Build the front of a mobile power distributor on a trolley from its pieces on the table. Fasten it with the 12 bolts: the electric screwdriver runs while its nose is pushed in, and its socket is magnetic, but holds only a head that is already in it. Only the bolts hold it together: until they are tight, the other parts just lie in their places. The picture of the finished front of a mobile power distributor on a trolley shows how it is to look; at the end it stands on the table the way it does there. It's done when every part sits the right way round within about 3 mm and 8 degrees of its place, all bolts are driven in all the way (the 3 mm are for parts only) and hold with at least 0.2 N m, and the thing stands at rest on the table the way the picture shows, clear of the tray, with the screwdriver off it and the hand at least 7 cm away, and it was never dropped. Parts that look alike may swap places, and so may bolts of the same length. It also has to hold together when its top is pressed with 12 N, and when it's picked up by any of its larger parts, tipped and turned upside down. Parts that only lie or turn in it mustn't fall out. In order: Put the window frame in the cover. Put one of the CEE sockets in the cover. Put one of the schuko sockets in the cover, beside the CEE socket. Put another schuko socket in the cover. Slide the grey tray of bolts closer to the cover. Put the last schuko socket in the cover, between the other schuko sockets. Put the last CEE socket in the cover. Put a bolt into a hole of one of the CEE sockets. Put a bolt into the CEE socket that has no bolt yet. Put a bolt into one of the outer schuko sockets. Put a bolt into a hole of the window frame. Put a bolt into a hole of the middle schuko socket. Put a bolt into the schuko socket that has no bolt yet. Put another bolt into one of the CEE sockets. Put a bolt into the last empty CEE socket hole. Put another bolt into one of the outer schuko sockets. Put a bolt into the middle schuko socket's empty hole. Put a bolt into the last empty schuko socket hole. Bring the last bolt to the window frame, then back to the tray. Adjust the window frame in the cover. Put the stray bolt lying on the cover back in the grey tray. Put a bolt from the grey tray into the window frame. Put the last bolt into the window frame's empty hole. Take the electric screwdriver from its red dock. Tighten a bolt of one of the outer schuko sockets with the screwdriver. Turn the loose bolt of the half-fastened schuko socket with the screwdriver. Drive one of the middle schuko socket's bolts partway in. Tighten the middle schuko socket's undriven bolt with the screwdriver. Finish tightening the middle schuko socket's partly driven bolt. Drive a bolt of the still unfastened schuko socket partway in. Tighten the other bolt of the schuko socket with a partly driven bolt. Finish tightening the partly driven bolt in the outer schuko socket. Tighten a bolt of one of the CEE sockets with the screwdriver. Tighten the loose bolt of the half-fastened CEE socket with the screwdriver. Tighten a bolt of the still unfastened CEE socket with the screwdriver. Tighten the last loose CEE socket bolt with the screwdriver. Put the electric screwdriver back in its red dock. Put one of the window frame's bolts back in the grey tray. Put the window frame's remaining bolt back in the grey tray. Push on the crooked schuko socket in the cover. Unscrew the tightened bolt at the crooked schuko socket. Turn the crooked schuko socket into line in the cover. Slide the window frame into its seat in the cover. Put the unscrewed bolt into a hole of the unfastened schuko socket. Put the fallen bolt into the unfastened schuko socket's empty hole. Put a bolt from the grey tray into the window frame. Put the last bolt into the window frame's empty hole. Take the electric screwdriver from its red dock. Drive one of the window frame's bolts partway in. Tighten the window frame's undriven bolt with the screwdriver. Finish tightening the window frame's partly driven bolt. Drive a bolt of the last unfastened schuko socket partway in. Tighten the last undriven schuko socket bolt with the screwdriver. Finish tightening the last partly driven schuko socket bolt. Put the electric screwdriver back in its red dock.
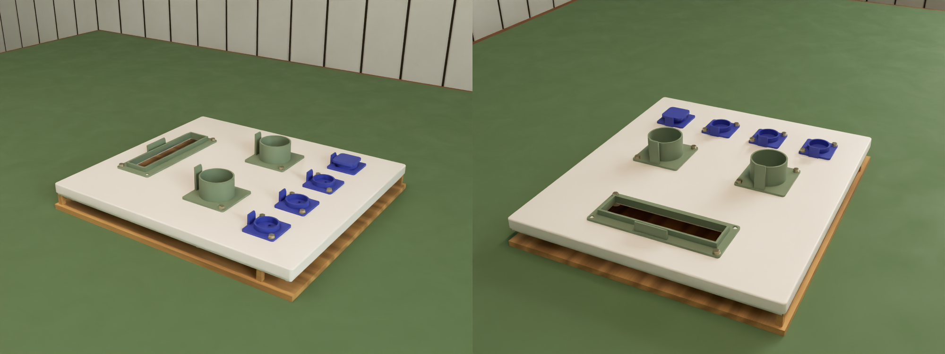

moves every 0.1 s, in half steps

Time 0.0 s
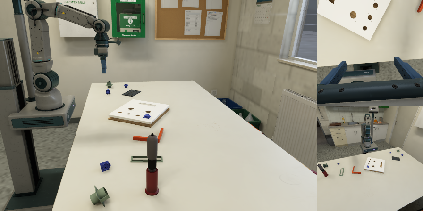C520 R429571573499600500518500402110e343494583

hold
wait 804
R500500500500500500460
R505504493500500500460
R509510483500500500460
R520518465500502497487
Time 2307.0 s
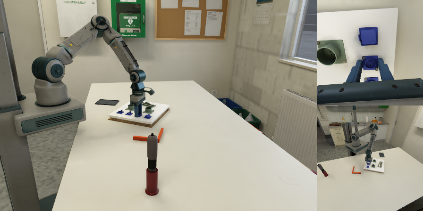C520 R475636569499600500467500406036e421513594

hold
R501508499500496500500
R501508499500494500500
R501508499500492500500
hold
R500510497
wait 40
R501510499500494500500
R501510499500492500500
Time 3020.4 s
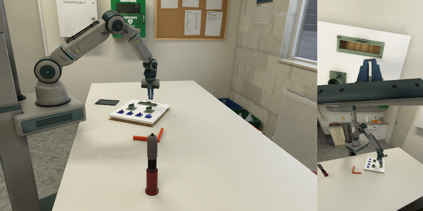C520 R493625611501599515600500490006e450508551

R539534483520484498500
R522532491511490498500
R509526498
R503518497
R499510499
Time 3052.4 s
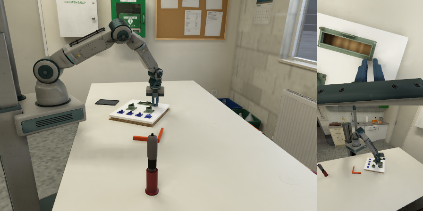C520 R499634608500597523600500499012e457516545

R508466468500504500500
R512466445499506501540
R517466424497510500540e492470447
R522470409496512501540
R524472399496512501500
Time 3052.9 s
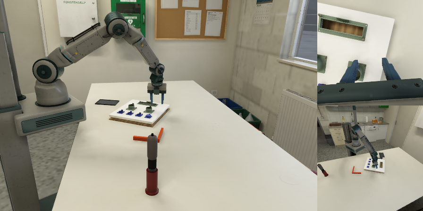C520 R503624593502598522600500492054e454509534

R524474396496512501500
R523474395496514501500
R521476393496514501500
R518476393496512501500
R516474393496512501500
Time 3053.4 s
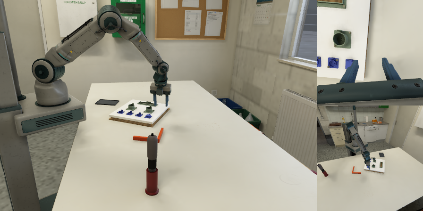C520 R509618565503598518598500480054e450503519

R514472394496512501500
R514472394496514501500
R513472393496512501500
R513472393496512501500
R510472393496512501500
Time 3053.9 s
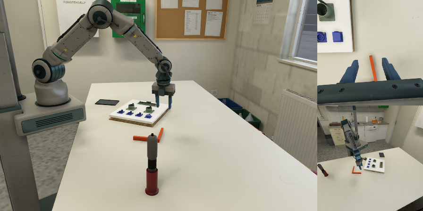C520 R512611541504599515596500471054e444498507

R507474393496514501500
R506476391496514501500
R503478391496512501500
R500476391496512501500
R497474391496512501500
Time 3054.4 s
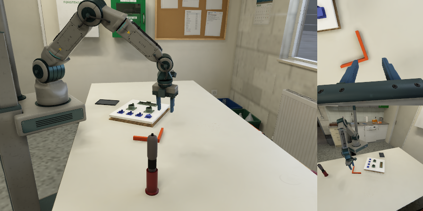C520 R513605512505599511591500460054e438496496

R494474391496512501500
R494474391497512503500
R493476392497512503500
R493478395496514501500
R491478394496512501500
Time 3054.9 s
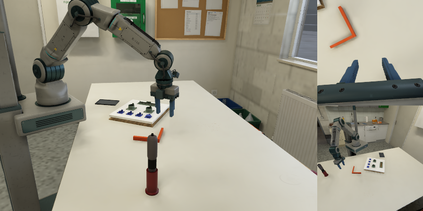C520 R512598481504600507586500448054e433495488

R490478392497512503500
R487478392497512503500
R484478395496514501500e487514463
R483474393496512501500
R482474392496512504500
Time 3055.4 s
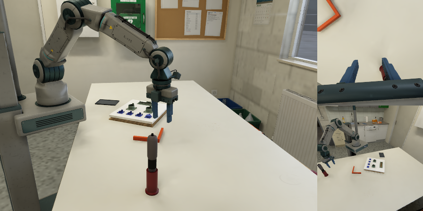C520 R508592453503600503579500439054e430499478

R480474393496512504500
R480476396497514503500
R477476399497514503500
R478480403497512503500
R482486421496510501500
